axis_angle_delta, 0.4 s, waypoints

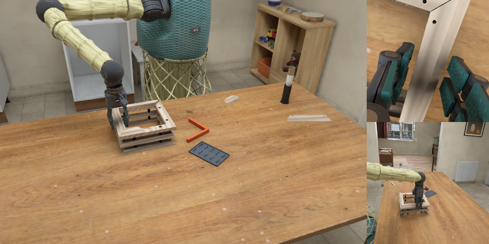R 604 -590 105, 0 1 -100, -13 -99 -1, 45. Base. Camera 1705 -862 816, -74 39 -54, 46 89 1

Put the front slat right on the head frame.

position: 0.0 0.0 0.4; rotation: 0.27 -0.35 -0.90 0.1; gripper: 4.6
